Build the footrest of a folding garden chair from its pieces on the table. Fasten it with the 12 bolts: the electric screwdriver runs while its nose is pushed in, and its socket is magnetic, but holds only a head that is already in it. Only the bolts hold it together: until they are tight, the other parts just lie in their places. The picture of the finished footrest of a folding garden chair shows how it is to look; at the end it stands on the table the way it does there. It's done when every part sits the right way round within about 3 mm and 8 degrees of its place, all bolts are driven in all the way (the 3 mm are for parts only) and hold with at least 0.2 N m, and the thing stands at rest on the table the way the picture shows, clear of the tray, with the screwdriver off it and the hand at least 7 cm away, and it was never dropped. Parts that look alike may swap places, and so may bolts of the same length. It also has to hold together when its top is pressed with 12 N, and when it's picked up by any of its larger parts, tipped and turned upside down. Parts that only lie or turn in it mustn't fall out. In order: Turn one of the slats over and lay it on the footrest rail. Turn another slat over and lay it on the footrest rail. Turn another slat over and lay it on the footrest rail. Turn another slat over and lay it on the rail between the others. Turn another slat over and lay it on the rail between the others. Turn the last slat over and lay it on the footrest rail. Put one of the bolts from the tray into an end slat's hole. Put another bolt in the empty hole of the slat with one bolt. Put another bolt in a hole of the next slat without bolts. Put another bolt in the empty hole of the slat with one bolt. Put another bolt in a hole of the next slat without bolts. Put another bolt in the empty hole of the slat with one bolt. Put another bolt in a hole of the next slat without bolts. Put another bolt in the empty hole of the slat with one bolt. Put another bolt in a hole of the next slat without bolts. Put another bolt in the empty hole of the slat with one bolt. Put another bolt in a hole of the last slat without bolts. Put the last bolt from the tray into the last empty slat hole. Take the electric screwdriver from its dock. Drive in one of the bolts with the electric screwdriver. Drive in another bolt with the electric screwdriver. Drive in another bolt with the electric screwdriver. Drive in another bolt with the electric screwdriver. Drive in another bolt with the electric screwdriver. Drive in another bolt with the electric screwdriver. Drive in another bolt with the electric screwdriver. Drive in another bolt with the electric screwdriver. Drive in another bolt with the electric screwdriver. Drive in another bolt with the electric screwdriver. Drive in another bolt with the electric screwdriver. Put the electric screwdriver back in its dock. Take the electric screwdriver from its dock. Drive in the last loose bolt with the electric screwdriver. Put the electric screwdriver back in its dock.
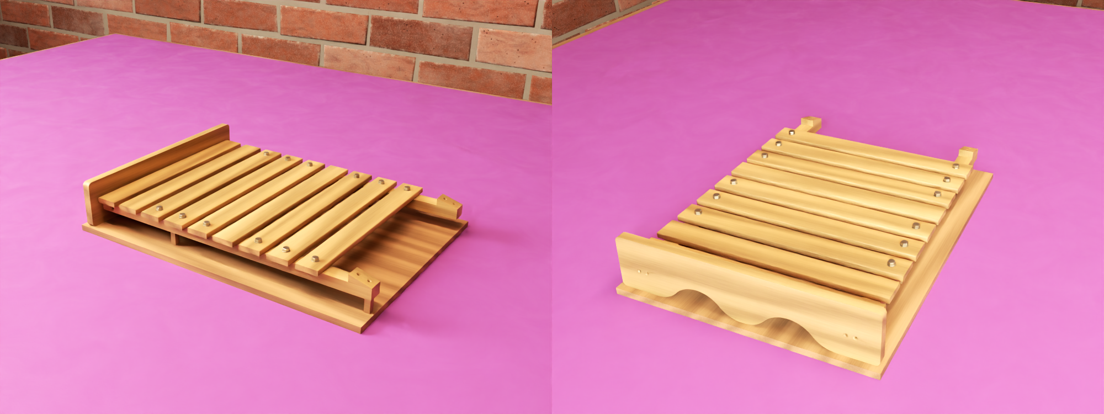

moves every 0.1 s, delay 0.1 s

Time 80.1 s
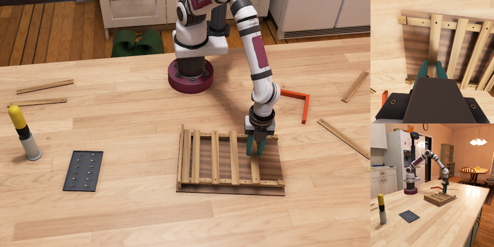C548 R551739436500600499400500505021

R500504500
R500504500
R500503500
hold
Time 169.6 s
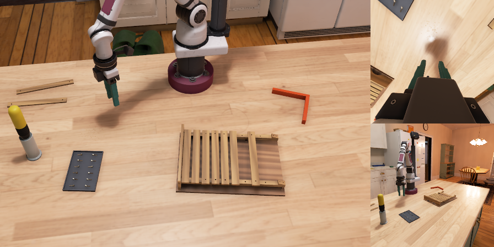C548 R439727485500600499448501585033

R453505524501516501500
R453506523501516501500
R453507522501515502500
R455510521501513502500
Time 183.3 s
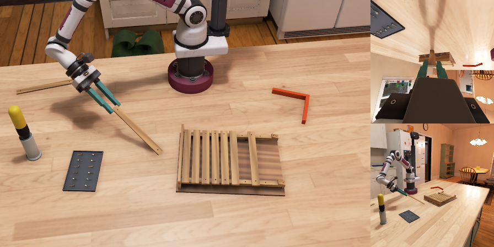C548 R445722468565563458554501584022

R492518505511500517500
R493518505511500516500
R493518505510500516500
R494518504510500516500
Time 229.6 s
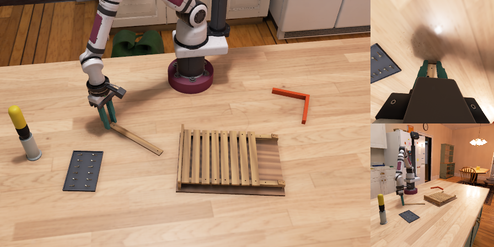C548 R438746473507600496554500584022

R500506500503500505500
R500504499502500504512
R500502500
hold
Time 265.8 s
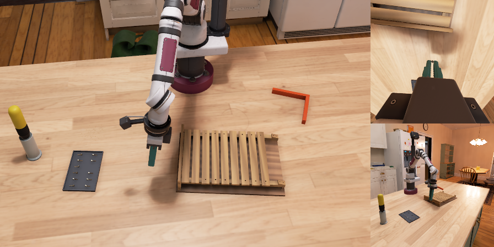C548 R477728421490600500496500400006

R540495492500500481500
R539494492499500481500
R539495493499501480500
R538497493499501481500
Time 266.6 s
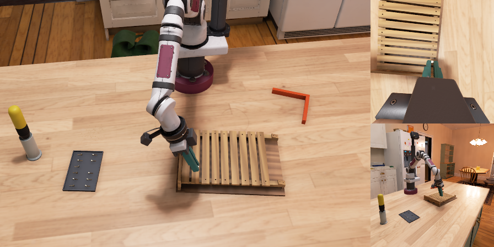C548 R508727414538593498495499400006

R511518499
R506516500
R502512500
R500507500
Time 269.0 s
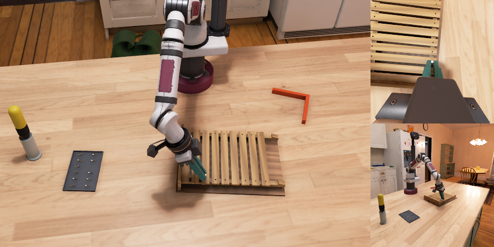C548 R513735414542591498495500400006

R500505500
R500504500
R500503500
hold
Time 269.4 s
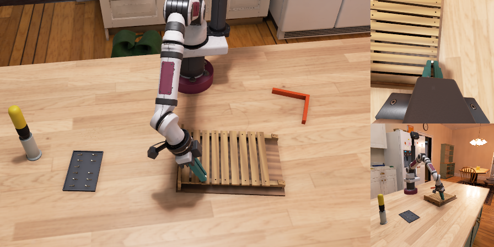C548 R513737414542591498495500400006

hold
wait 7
R501500501
hold
hold
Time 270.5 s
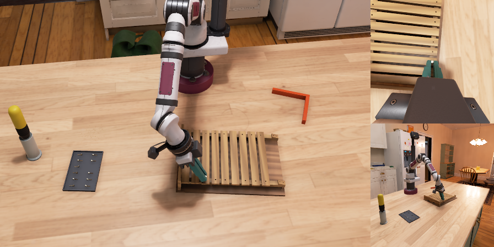C548 R513737414542591498495500400006

hold
hold
hold
hold
hold
hold
hold
hold
R499500500
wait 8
R500501500
R500503500
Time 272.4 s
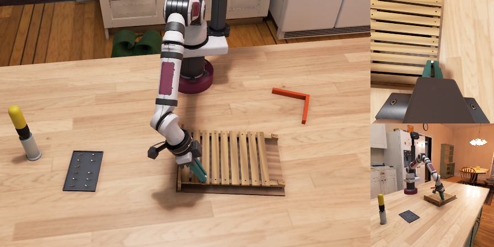C548 R513737414542591498495500400006

R500503500
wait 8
R500501500
R500499500
R501498500
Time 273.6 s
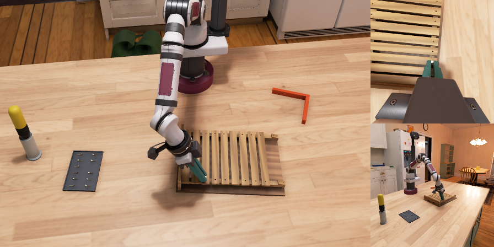C548 R513738414543590498495500400006

R501499499
hold
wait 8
R500500501
hold
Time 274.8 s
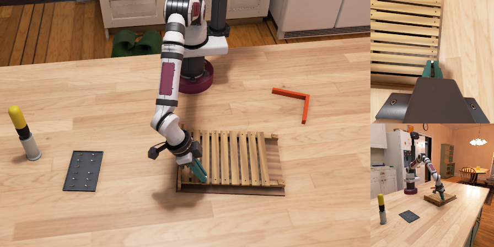C548 R513737414542591498495500400006

hold
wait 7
R500501500
R500503500
R500503500
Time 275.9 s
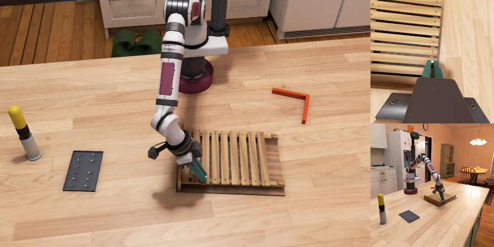C548 R513738414542591498495500400006

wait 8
R500500500
R500499500
R500498500
hold
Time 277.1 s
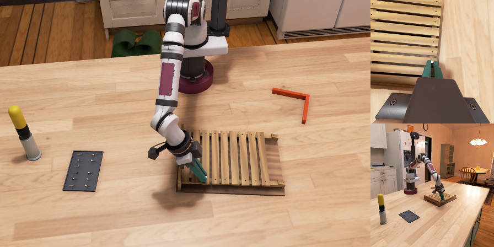C548 R513738414542591498495500400006

R500500499
hold
hold
hold
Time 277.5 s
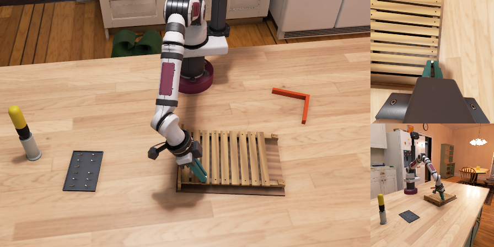C548 R513737414542591498495500400006

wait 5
R500502500
R500503500
R500502500
hold
hold
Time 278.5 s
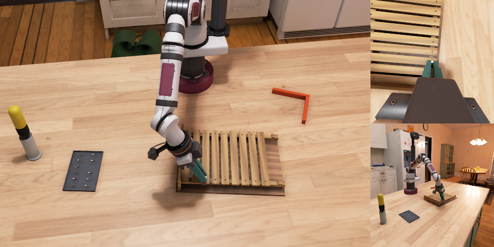C548 R513738414542591498495500400006

hold
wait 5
R500500501
hold
hold
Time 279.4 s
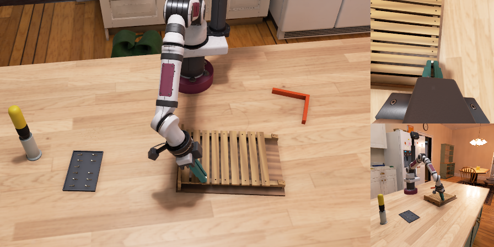C548 R513738414542591498495500400006

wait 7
R499500500500500500506
hold
hold
hold
hold
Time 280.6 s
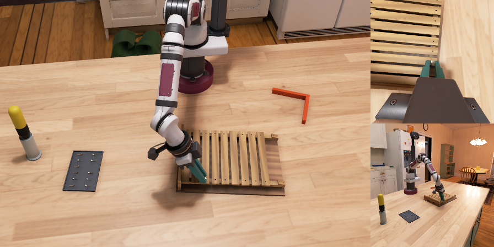C548 R513738414542591498495500400012

R500498500
R500495500
R500492500
R499490500
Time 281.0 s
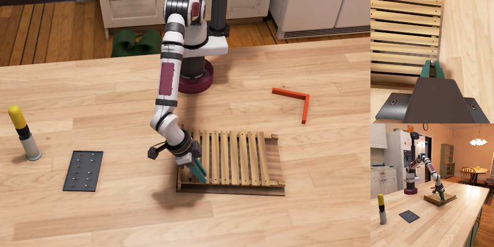C548 R513737414542591498495500400012

R498490500
R498492500
hold
hold
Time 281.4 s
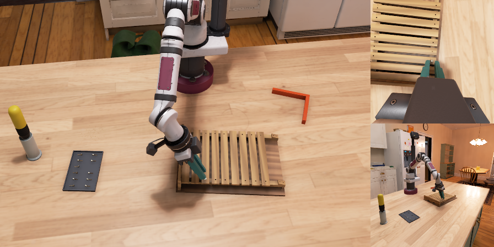C548 R512733414542591498495500400012

hold
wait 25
R497499501
R493498502500500501500
R485496504500500503500
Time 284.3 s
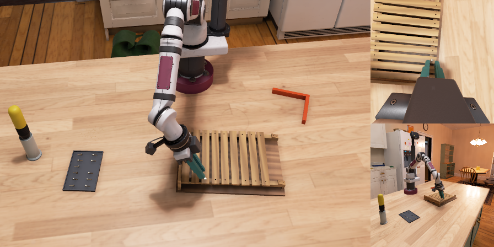C548 R511733414542591498495500400012

R476495505500500506500
R470494505501500510500
R468494506501500514500
R466495507501500517500
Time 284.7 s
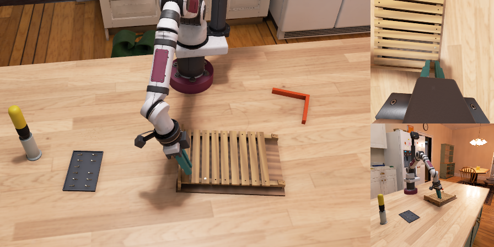C548 R500731417532595498495500400012

R464497507501500519500
R463496507501500519500
R463496507501500519500
R462496507501500520500
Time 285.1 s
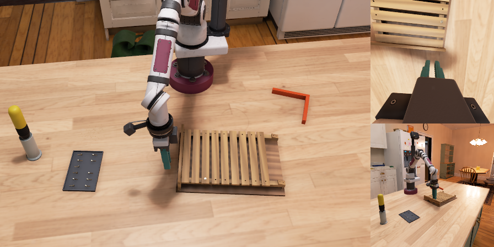C548 R485729420506600499495500400012

R462497508501500520500
R463498507501500520500
R463500507501500520500
R464501507501500519500
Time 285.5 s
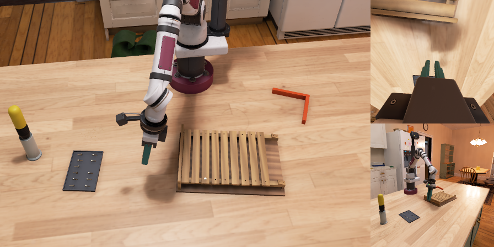C548 R468728423478598501496500400012

R464501507501500519500
R464501507501500520500
R465503507501500520500
R465504507501500520500
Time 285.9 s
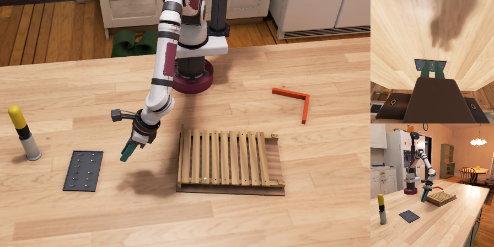C548 R452728427452588502496500400012

R465505507501500520500
R467507506501500519500
R469510505501500518500
R472513504500500516500
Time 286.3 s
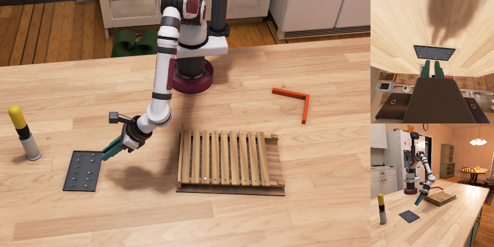C548 R437731430431572504495501400012

R474516504500500513500
R479517504500500509500
R485517503500500506500
R490513501
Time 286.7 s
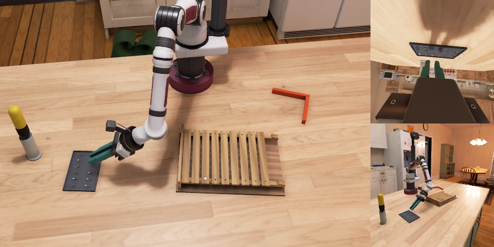C548 R427738432420560505495501400012

R494509500
R497505500
R499502500
hold
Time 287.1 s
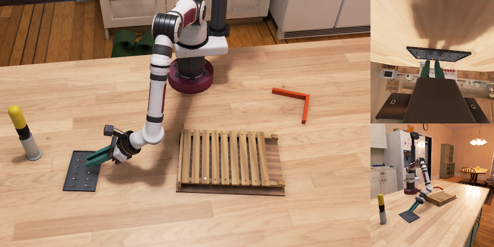C548 R425741432419558505495501400012

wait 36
R499500500
R495500500
R490502500
R485504500
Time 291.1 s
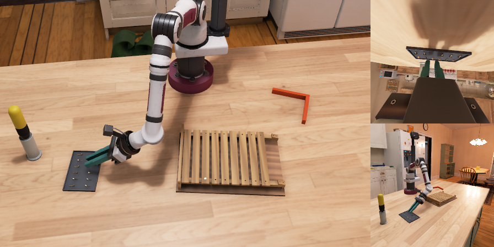C548 R424742432419558505495501400012

R482506500500501500500
R485507500
R490507501
R495506500
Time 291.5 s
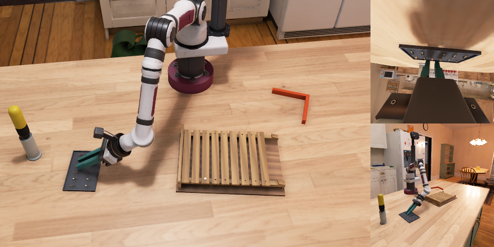C548 R417744432419558506494501400012

R498504500500500500497
R499502500
hold
R500500500500500500497
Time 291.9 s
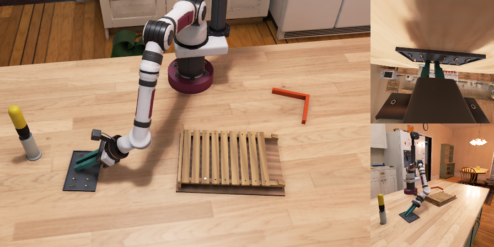C548 R416746432419558506494501400008

hold
hold
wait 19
R500497500
R500493500
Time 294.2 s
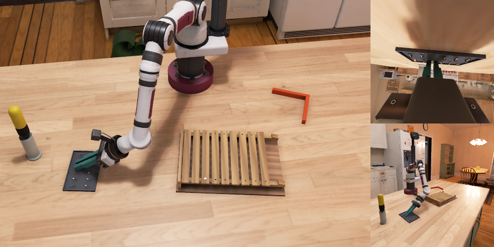C548 R416746432419558506494501400006

R502485501500500499500
R506478502500500497500
R515477504499500493500
R523479506499500490500
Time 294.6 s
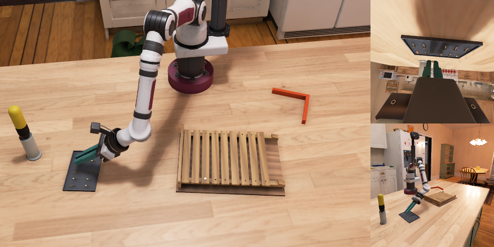C548 R418738433421561505494501400006

R531484508500500487500
R538489510500500483500
R541493511500501481500
R542496512500501481500
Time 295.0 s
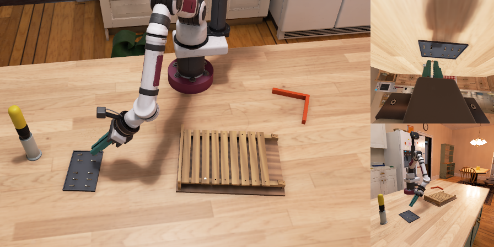C548 R432732436436576503495500400006

R543497512499500481500
R544497511499500480500
R545496511500500480500
R545496512500500480500
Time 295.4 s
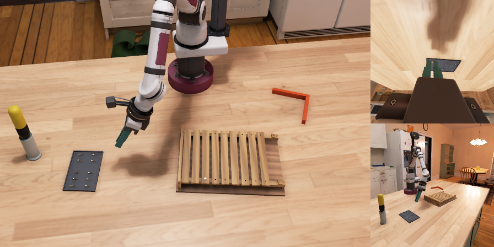C548 R451730441459591502495500400006

R545496513500501480500
R545496513500501480500
R545496512500500480500
R545496512500500479500
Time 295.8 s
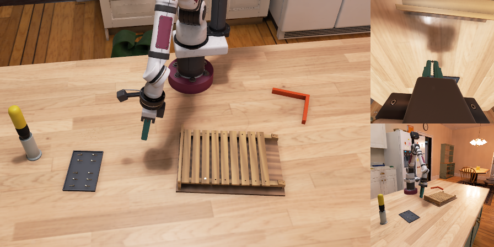C548 R471728446485599501495500400006

R545496513499500479500
R545496513499500480500
R545495513499500480500
R545494513500500480500
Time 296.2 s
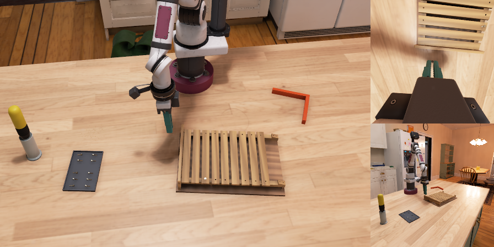C548 R490727452513599499495499400006

R543497512500500481500
R541501511499499483500
R535507509499500487500
R527512507500500491500
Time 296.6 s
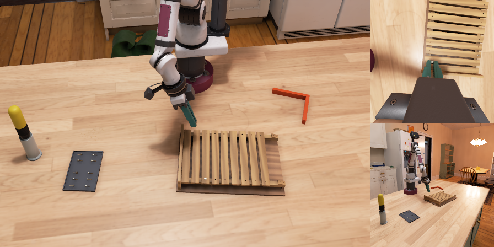C548 R508726457537593497495499400006

R518516505
R510518503500500497500
R504515502
R501510501
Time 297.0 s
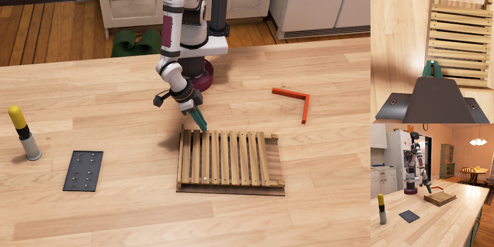C548 R515733458543590498495500400006

R500505500
hold
hold
hold
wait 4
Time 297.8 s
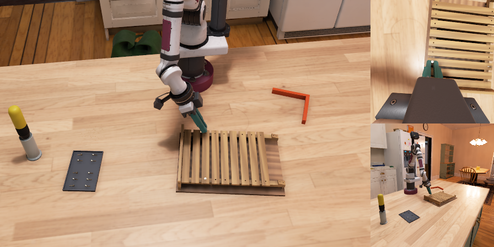C548 R515735458543590497495499400006

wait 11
R500502500
R500504500
R500504500
R500503500
R500502500
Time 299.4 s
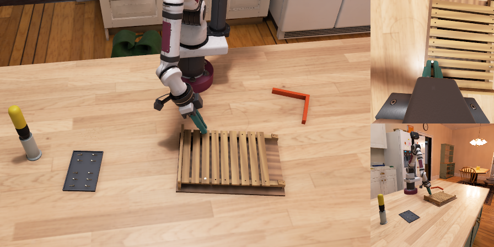C548 R515736458543590497495500400006

hold
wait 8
R500500501
hold
hold
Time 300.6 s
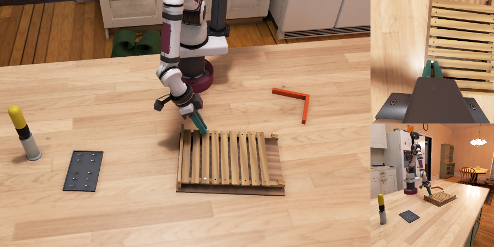C548 R515737459543590497495499400006

hold
hold
hold
hold
hold
hold
hold
R500500499
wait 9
R500501500
R500503500
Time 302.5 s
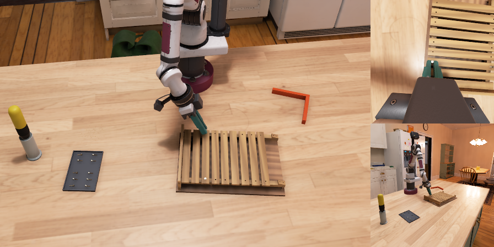C548 R515737458543590497495499400006

R500503500
hold
hold
R500500500
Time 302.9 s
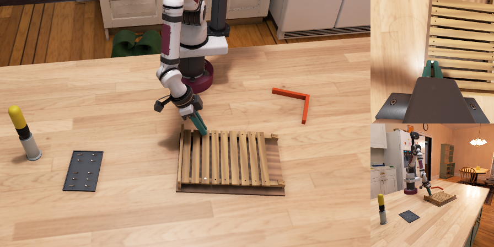C548 R515738458543590497495499400006

hold
hold
hold
hold
R500500500500500500505
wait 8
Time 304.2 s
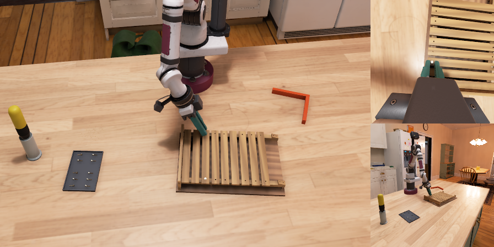C548 R515738458543590497495499400011

R500498500
R500496500
R500493500
R499491500
